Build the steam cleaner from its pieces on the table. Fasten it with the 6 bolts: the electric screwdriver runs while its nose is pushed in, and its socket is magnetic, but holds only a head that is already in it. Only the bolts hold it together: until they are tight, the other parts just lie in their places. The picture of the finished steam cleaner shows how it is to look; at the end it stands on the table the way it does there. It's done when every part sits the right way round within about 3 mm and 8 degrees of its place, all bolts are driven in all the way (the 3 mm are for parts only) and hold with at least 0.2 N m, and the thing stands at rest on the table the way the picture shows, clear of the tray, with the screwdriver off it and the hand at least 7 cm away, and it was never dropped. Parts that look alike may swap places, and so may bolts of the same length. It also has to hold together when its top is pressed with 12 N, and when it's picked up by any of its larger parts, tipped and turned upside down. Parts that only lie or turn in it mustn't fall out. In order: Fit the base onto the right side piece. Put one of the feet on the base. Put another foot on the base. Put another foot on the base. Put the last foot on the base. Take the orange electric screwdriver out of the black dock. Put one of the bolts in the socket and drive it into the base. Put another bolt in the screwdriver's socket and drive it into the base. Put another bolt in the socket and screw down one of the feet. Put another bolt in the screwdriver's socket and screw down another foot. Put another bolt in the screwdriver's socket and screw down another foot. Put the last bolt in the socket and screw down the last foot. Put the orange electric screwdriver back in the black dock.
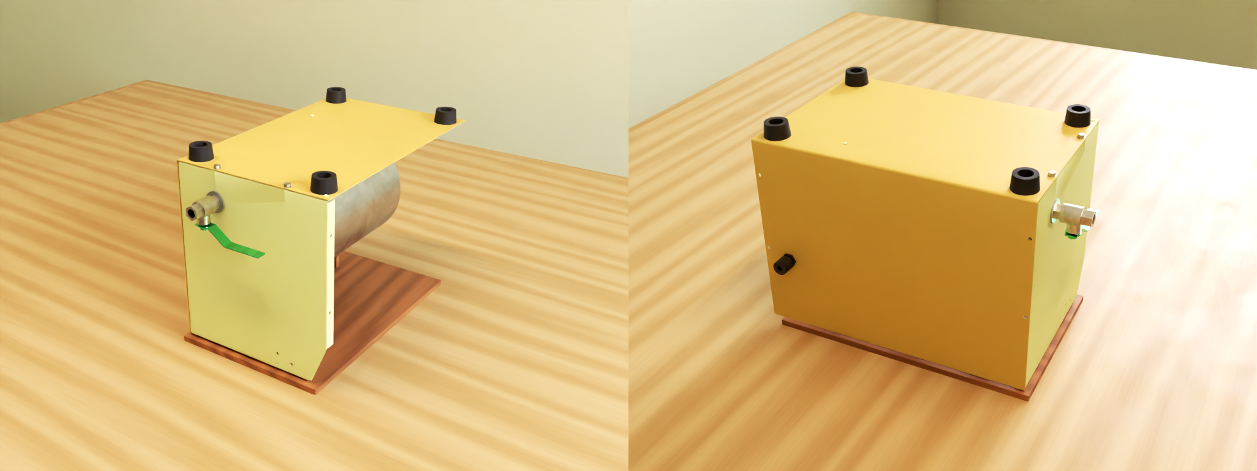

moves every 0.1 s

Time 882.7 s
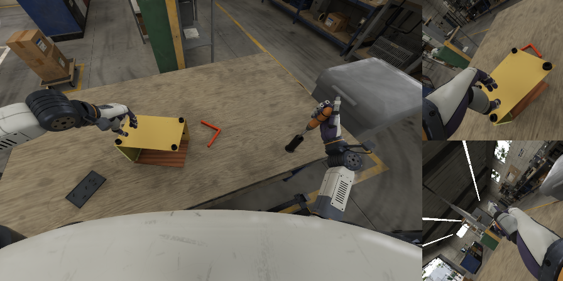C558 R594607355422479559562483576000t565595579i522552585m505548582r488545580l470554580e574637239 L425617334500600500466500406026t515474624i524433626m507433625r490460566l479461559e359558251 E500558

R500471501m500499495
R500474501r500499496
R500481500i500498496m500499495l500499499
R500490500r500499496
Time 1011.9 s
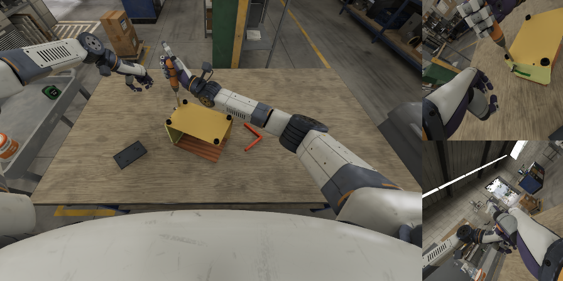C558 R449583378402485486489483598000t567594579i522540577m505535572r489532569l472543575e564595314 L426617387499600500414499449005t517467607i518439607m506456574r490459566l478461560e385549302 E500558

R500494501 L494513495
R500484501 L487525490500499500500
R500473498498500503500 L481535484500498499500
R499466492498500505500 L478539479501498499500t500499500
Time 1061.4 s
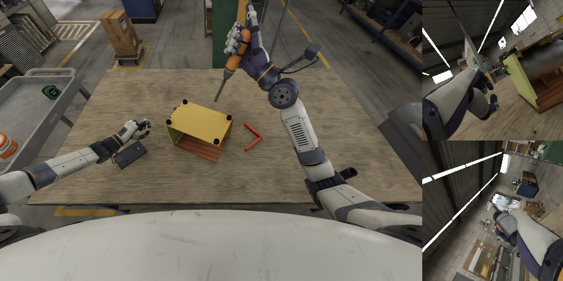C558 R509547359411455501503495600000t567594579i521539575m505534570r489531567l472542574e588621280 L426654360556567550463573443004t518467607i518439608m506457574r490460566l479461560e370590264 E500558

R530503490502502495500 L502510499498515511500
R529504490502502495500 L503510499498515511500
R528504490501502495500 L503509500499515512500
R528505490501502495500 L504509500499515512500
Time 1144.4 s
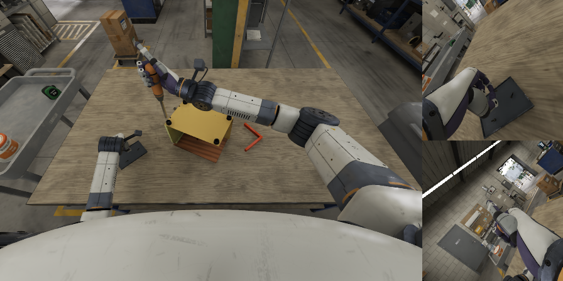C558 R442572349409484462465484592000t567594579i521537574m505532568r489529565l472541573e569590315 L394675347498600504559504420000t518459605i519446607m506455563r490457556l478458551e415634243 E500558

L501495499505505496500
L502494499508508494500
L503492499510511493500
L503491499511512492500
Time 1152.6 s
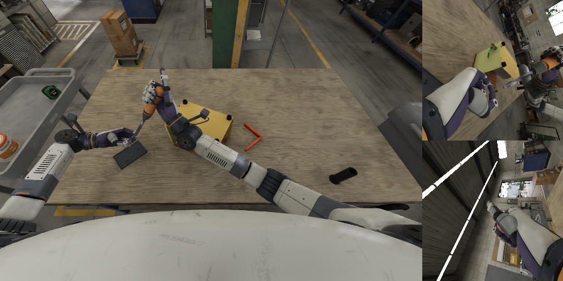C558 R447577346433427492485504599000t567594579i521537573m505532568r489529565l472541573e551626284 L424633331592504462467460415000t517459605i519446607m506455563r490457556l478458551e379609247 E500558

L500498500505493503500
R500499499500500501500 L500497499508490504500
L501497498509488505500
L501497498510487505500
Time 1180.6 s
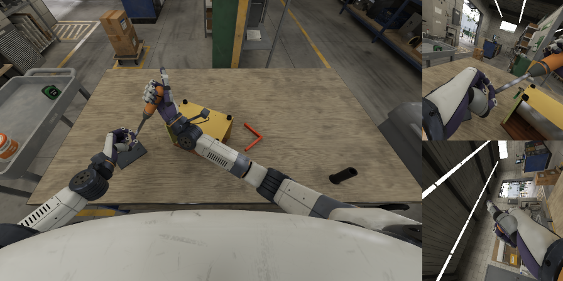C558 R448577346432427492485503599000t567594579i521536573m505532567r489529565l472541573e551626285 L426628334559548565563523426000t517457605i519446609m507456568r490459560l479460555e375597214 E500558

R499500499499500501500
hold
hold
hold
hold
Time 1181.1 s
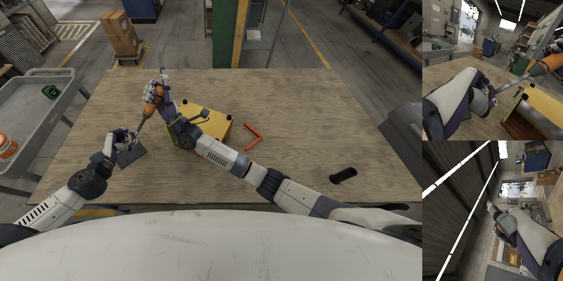C558 R447577346432427492485503599000t567594579i521536573m505532567r489529565l472541573e551626285 L426628334560548564562522425000t517457605i519446609m507456568r490459560l479460555e374597214 E500558

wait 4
Lr500500499
L500500500m500500499l500500499
L499501499m500500498r500500498
L498503499r500499498l500499499
L497504498l500499499
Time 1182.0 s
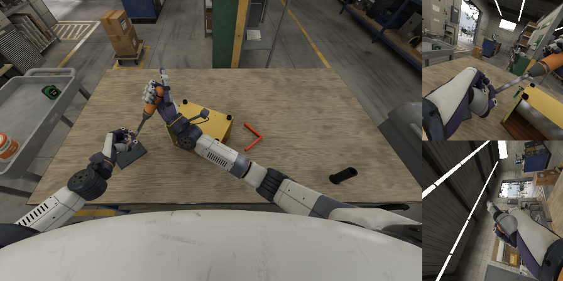C558 R447577346432427492485503599000t567594579i521536573m505531567r489529564l472541573e551626284 L426628334560548564562523425000t517457605i519446609m507456566r490459559l478460554e374597214 E500558

L496505498m500500499
L495506498
L496506499
L497505499t501499500
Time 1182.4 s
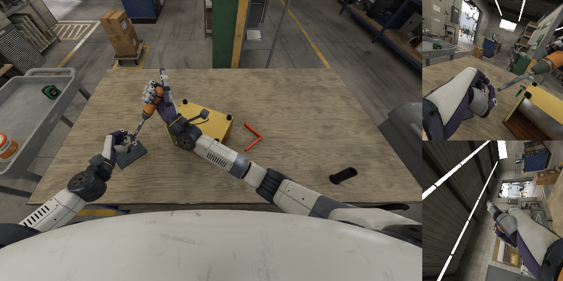C558 R447577346433426492485504599000t567594579i521536573m505531567r489529564l472541573e550626284 L425631334559548564562523425000t517457605i519446609m507456565r490458558l478459553e376598212 E500558

hold
hold
L499500500i501504498m500500501
hold
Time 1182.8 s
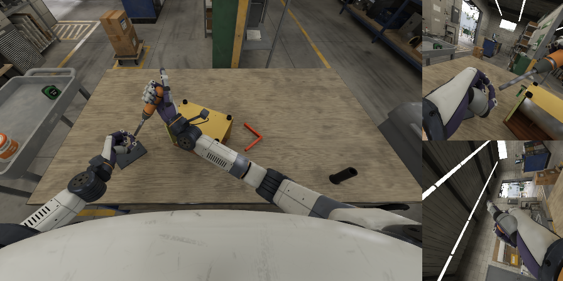C558 R447577346433426493485504599000t567594579i521536573m505531567r489529564l472541573e550626284 L424631334559548564563523425000t517457605i519446609m507456566r490458558l478459553e376598212 E500558

hold
Lr500500501
hold
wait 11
L500500499499501499500t501497499i501504497
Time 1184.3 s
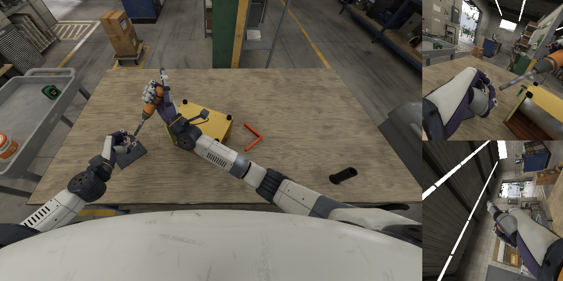C558 R447577346433426493485504599000t567594579i521536573m505531567r489529564l472541573e550626284 L424632334559548564563523425000t517457605i519447609m507456566r490458559l478459553e376598212 E500558

L500500500497504498500
L500499500496507496500i500504497
L499499500494510494500e480473515
L498500500493512493500e479469518
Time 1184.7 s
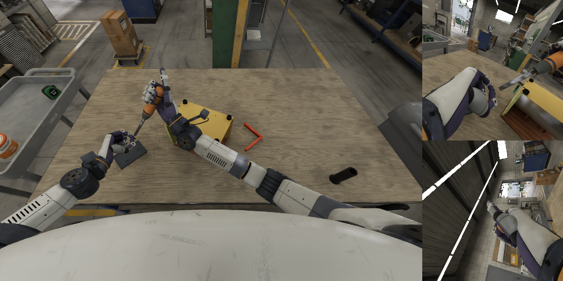C558 R447577346433426493485504599000t567594579i521536573m505531567r489529564l472541573e550626284 L424631333567548556557515419000t517457605i519446609m507456566r490458559l478459553e371592215 E500558

L498500501492513492500
L499501500492513492500
L499501500492514491500
L498500501492514492500e493489514
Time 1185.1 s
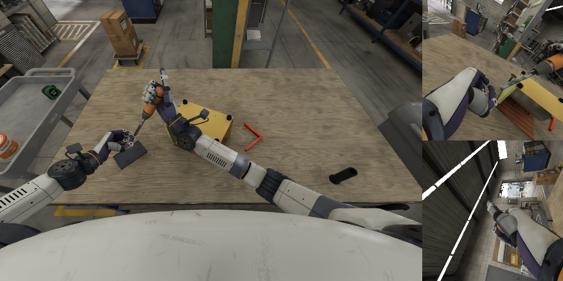C558 R447577346433426493485504599000t567594579i521536573m505531567r489529564l472541573e550626284 L424632333581545537542500409000t517457605i519446609m507456566r490458559l478459553e365582222 E500558

L498500501492514492500
L499501501491514492500e499502512
L499501501491514491500
L499501501492513492500
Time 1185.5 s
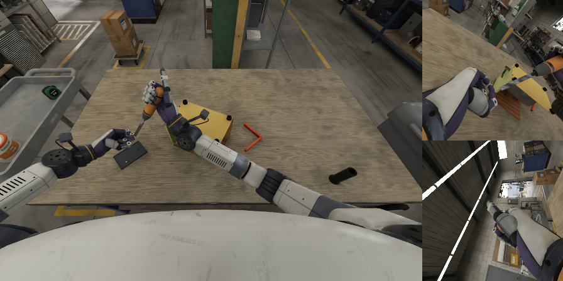C558 R447577346433426493485504599000t567594579i521536573m505531567r489529564l472541573e550626284 L424632332591538516523485404000t517457605i519446609m507456566r490458559l478459553e364583227 E500558

L499502501492513492500
L499501501492514492500
L499501501492514492500
L500501500492514492500
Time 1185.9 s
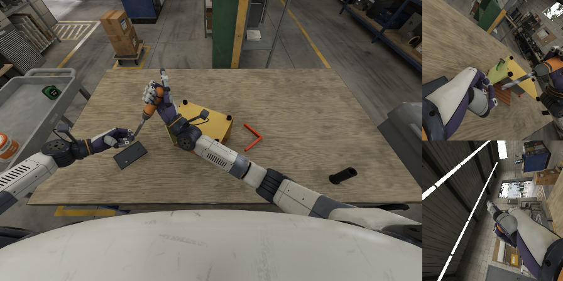C558 R447577346433426493485504599000t567594579i521536573m505531567r489529564l472541573e550626284 L424632332596528494502473404000t517457605i519446609m507456566r490458559l478459553e365586234 E500558

L500501500492513492500
L500501500492513492500
L500501500493512493500
L500501500494511494500
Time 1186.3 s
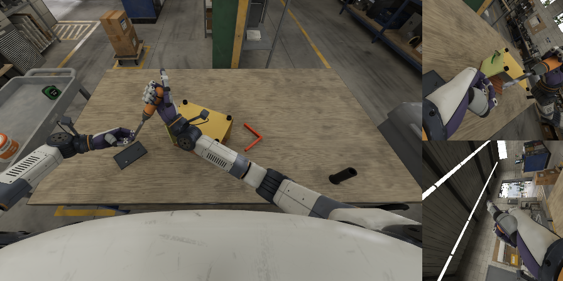C558 R447577346433426493485504599000t567594579i521536573m505531567r489529564l472541573e550626284 L424632331595515473480463409000t517457605i519446609m507456566r490458559l478459553e367592242 E500558

L500501500494510494500
L501501500495508495500
L501501500497506496500
L501501500498504498500
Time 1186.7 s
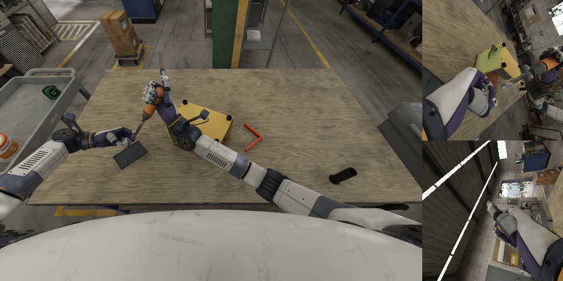C558 R447577346433426493485504599000t567594579i521536573m505531567r489529564l472541573e550626284 L424632330593506463469459414000t517457605i519446609m507456566r490458559l478459553e370597248 E500558

hold
hold
hold
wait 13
L500499500503497501500
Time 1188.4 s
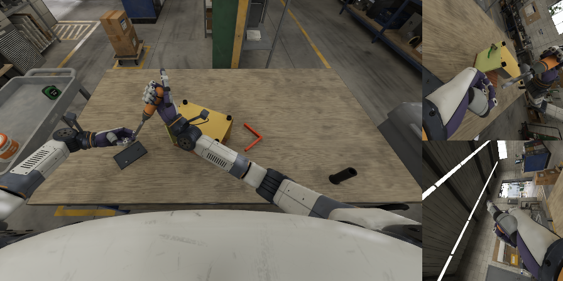C558 R447577346433426493485504599000t567594579i521536573m505531567r489529564l472541573e550626284 L424633331592506462468459415000t517457605i519446609m507456566r490458559l478459553e371597249 E500558

L500499500506493502500
L500498499508489504500
L500498499510488505500
L500497499510487505500
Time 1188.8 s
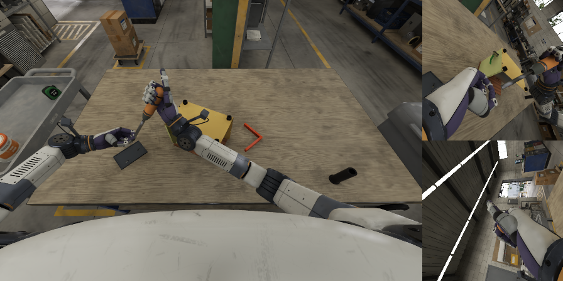C558 R447577346433426492485504599000t567594579i521536573m505531567r489529564l472541573e550626284 L424632331596515477483468407000t517457605i519446609m507456566r490458559l478459553e369594242 E500558

L500498499510487505500e499501473
L500498499509488504500
L501499499509489504500
L501498500508491503500
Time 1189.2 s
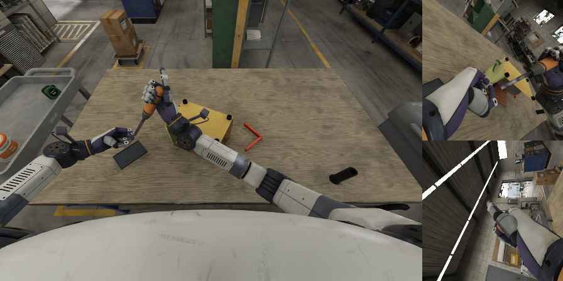C558 R447577346433426492485504599000t567594579i521536573m505531567r489529564l472541573e550626284 L424631332597522493498479402000t517457605i519446609m507456566r490458559l478459553e369594233 E500558

L501499500507493503500
L501499500505494502500
L501499500503495501500
L501500500502497501500
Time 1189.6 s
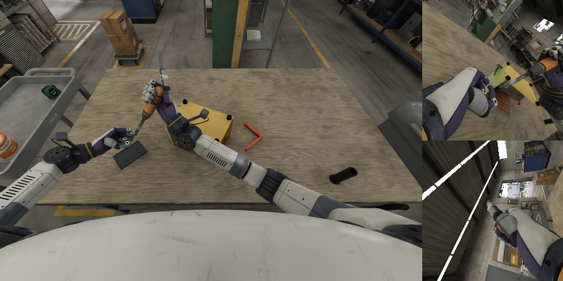C558 R447577346433426492485504599000t567594579i521536573m505531567r489529564l472541573e550626284 L424631332597525504508486401000t517457605i519446609m507456566r490458559l478459553e370595228 E500558

hold
L500500500
hold
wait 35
L497503499
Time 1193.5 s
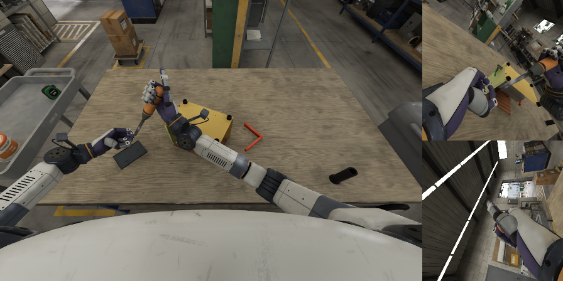C558 R447577346433426493485504599000t567594579i521536573m505531567r489529564l472541573e550626284 L424631332596526504508487401000t517457605i519446609m507456566r490458559l478459553e370595227 E500558

L490511497499499502500
L483518496497498505500
L478522497494497510500
L474522499492496513500
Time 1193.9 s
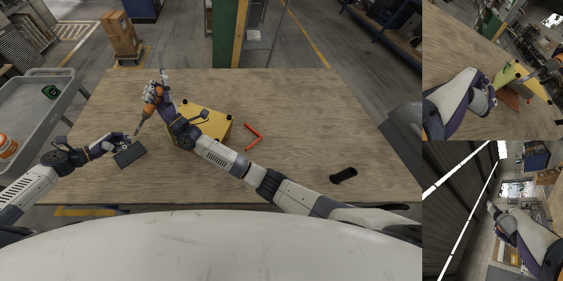C558 R447577346433426493485504599000t567594579i521536573m505531567r489529564l472541573e550626284 L417639331594535506513483402000t517457605i519446609m507456566r490458559l478459553e369594227 E500558

L471523503492495516500
L470522508492495516500e486471517
L469519513492496517500
L467515521494496517500
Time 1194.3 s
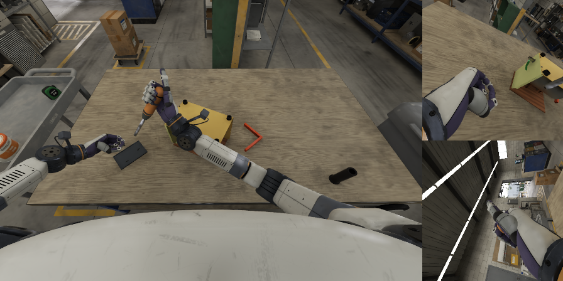C558 R447577346433426493485504599000t567594579i521536573m505531567r489529564l472541573e550626284 L405648335583555506523476406000t517457605i519446609m507456566r490458559l478459553e364584233 E500558

L467512529496496517500
L469508536497496517500
L472503542498496518500
L479502542500496518500
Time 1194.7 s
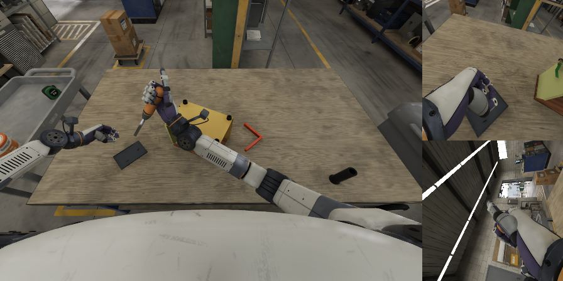C558 R447577346433426493485504599000t567594579i521536573m505531567r489529564l472541573e550626284 L392652350568573508533479408000t517457605i519447609m507456566r490458559l478459553e363582245 E500558

L488504538501495518500
L495508529500495518500
L501511519499495518500
L505515509499494518500
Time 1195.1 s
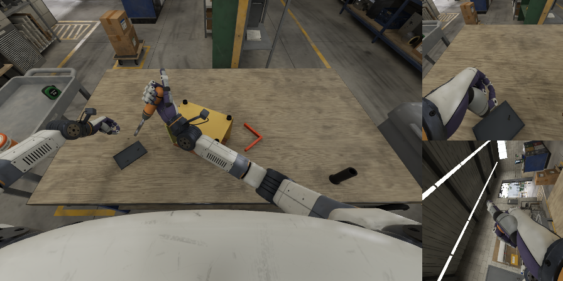C558 R447577346433426493485504599000t567594579i521536573m505531567r489529564l472541573e550626284 L389656360548587511543488411000t518457605i519447608m507456566r490458559l478459553e366585254 E500558

L508519501498494518500t501497498i501504497m500500499r500500499
L498496499500501497500t501496498m500499498r500500498l501500499
Lm500499498
Lm500499498r500499498l500499498
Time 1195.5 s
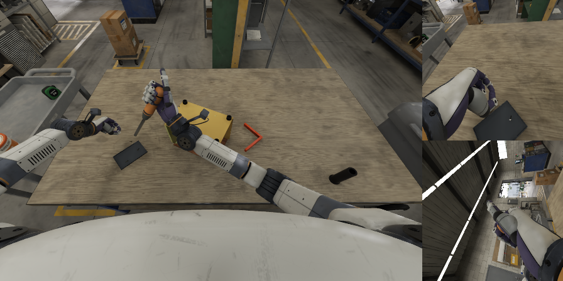C558 R447577346433426493485504599000t567594579i521536573m505531567r489529564l472541573e550626284 L389656360547588511544487411000t518457605i519447608m507455564r490458557l479459552e366586255 E500558

hold
Lm500500499
hold
Lr500500499
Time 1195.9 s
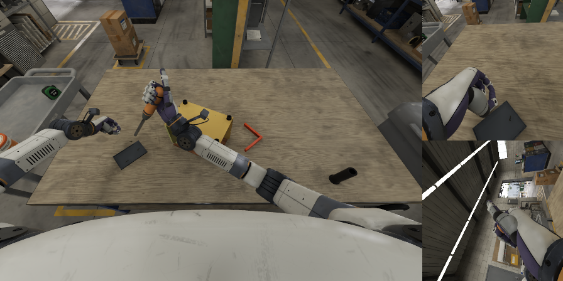C558 R447577346433426493485504599000t567594579i521536573m505531567r489529564l472541573e550626284 L389656360547587511544488411000t518457605i519447608m507455563r490457556l478458551e366585255 E500558

hold
hold
hold
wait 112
L500500500500501500500t501495497i501506496r500500501l501500501
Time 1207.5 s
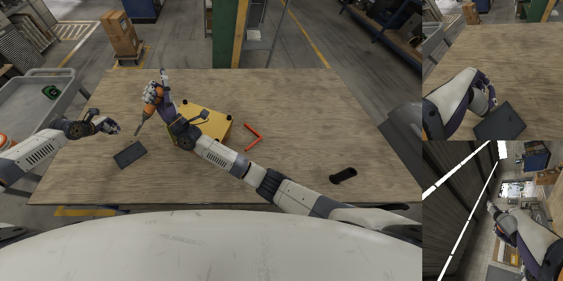C558 R447577346433426493485504599000t567594579i521536573m505531567r489529564l472541573e550626284 L389656360547587511544488411000t518457605i519447608m507455563r490457556l478458551e366585255 E500558

L500502500501503501500t502488493i503512492m500500502l501501502
L499504501501506504500t502485490i503515489r500501502
L498507501502509506500t502489493i503511493r500501502
L497509503502512508500t501499498i501502498m500503504r500502504l500500503
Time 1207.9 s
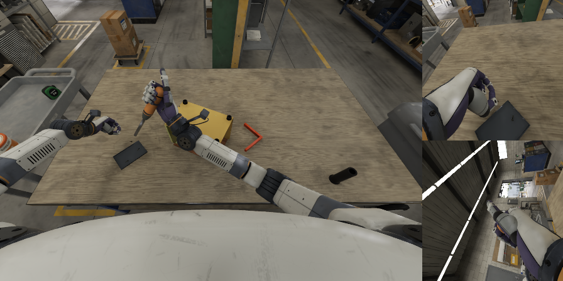C558 R447577346433426493485504599000t567594579i521536573m505531567r489529564l472541573e550626284 L388657361544589509537491408000t518457605i519448607m507455565r490458558l479459552e366586256 E500558

L498511502502514509500t500506501i499495500m500503506r500503505l501503505
L498511502503514509500t500508501i499494500m499500508r500501506l501502506
L498510502503514509500m499499505l500501504
L497511502503514509500t500505501i500496501m500499504r500499503l500500502
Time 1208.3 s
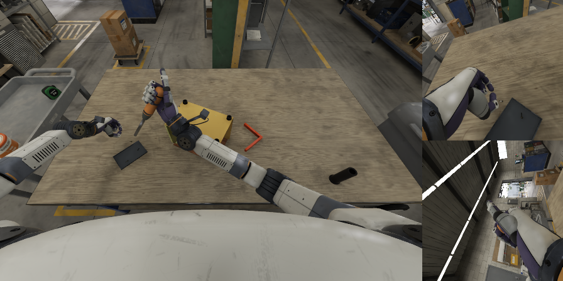C558 R447577346433426493485504599000t567594579i521536573m505531567r489529564l472541573e550626284 L387662361534594504520497402000t518463606i518442607m506457573r490460564l479461558e368589258 E500558

L498511502502514509500l500500501
L498512502502514509500t500502500i500498500r500500501
L498511502503514509500
L497511501503514510500
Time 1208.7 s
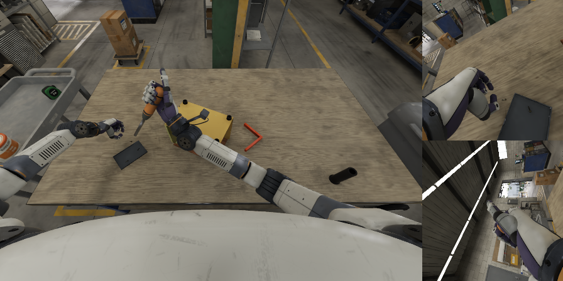C558 R447577346433426493485504599000t567594579i521536573m505531567r489529564l472541573e550626284 L386667362523597502500502400003t518466606i519440608m507457575r490460566l479461559e370592261 E500558

L497511501503514510500
L499511502502514509500
L499510502502513508500
L499508502502512507500
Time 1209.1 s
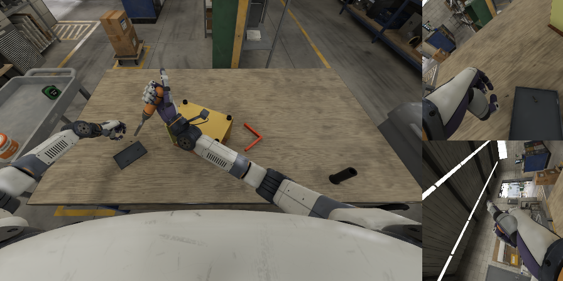C558 R447577346433426493485504599000t567594579i521536573m505531567r489529564l472541573e550626284 L384671363511599502480504402003t518466606i518440608m507457575r490460566l479461559e373595263 E500558

L498507501502510507500
L498506501502508506500
L499505501501506504500
L499503501501505503500
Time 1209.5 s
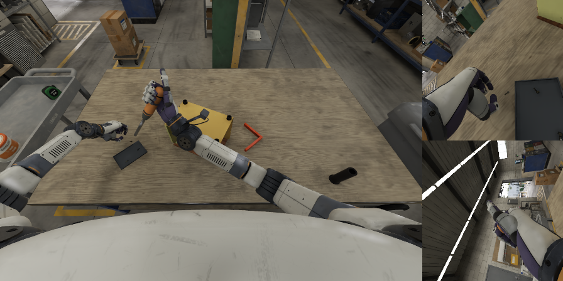C558 R447577346433426493485504599000t567594579i521536573m505531567r489529564l472541573e550626284 L383674363503600503469504405003t518466606i518440608m507457575r490460566l479461559e374596264 E500558

hold
hold
hold
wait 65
L502503499
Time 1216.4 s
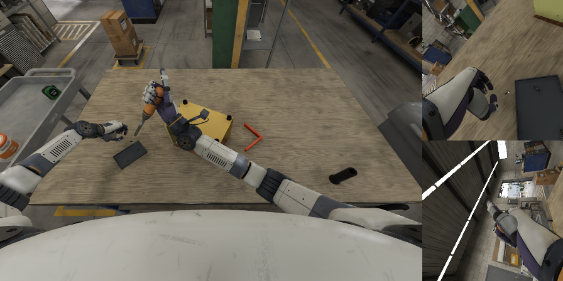C558 R447577346433426493485504599000t567594579i521536573m505531567r489529564l472541573e550626284 L383674364501600504466504406003t518466606i518440608m507457575r490460566l479461559e374597265 E500558

L508511496500499500500
L512518495500498500500
L513522495500497500500
L509520497
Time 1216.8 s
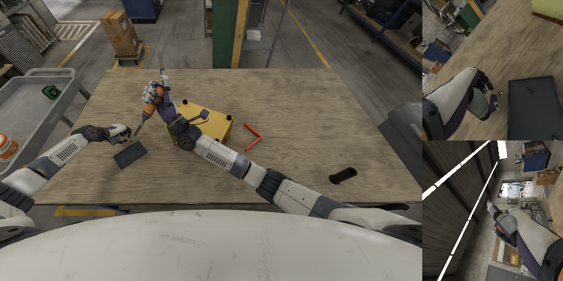C558 R447577346433426493485504599000t567594579i521536573m505531567r489529564l472541573e550626284 L387680362501600504468504405003t518466606i518440608m507457575r490460566l479461559e376599264 E500558

L504516498
L501511500
hold
hold
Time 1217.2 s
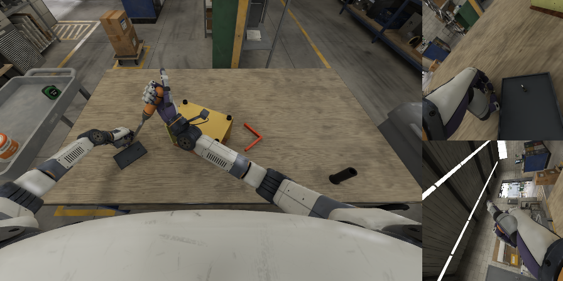C558 R447577346433426493485504599000t567594579i521536573m505531567r489529564l472541573e550626284 L388685362501600503469504405003t518466606i518440608m507457575r490460566l479461559e378602265 E500558

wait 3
L500500500
L500501500
L500502500
L500502500
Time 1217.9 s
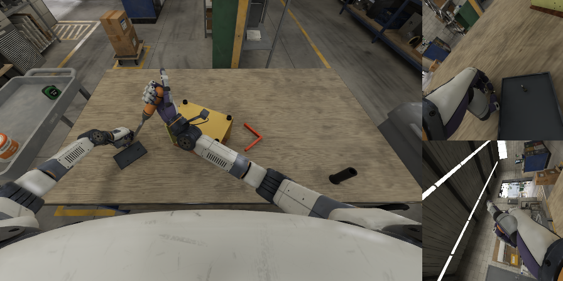C558 R447577346433426493485504599000t567594579i521536573m505531567r489529564l472541573e550626284 L388686362501600504469504405003t518466606i518440608m507457575r490460566l479461559e378602265 E500558

L500503500t500496500i500504500
Lt500498499i500502499m500500499
Lt500496499i500504499m500500497r500500498l500499498
Lt501495498i501505498r500500497l500500497
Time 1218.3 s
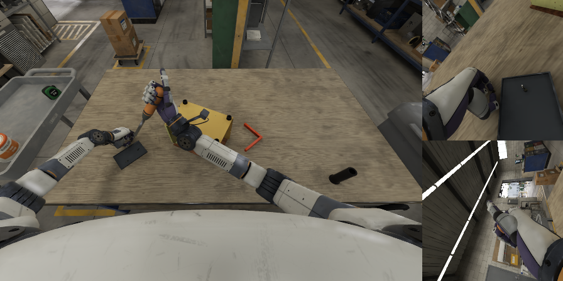C558 R447577346433426493485504599000t567594579i521536573m505531567r489529564l472541573e550626284 L388686362501600504469504405000t517464605i519442607m507457573r490460566l479461559e378602265 E500558

Li501504498m500500497
Lm500500497r500500497l501500497
L500502499t500497500i500502500m500500497r500500497
Lm500500497l501499498
